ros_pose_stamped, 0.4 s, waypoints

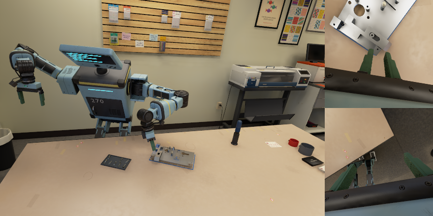R 415 -311 289, 0 0 -100, 0 -100 0, 110. L 450 409 93, -2 27 -96, 97 23 5, 25. Base. Camera 1389 478 731, -92 -3 -38, -7 100 7
right_pose: {position: {x: 0.4154, y: -0.3113, z: 0.2895}, orientation: {x: 1.000, y: 0.000, z: -0.001, w: 0.001}}
right_gripper: {position: 0.1100}
left_pose: {position: {x: 0.4496, y: 0.4094, z: 0.0926}, orientation: {x: -0.610, y: -0.780, z: -0.103, w: 0.094}}
left_gripper: {position: 0.0253}
base: {forward: 0.0000, left: 0.0000, turn_left: 0.000}

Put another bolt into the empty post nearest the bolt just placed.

right_pose: {position: {x: 0.4154, y: -0.3111, z: 0.2915}, orientation: {x: 1.000, y: 0.000, z: 0.001, w: 0.001}}
left_pose: {position: {x: 0.4718, y: 0.3499, z: 0.0936}, orientation: {x: -0.459, y: -0.888, z: -0.004, w: -0.029}}
base: {forward: 0.0000, left: 0.0002, turn_left: 0.000}
